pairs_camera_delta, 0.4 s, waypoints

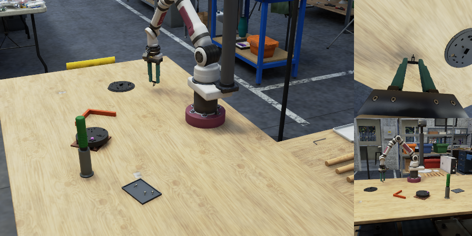R -111 -186 2109, 1 87 49, -88 -23 42, 30. Camera 1605, -1 -89 -45

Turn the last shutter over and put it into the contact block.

position x=-30 y=+22 z=-38 rotation rx=+25.3 ry=+5.3 rz=-12.9 grip=-3
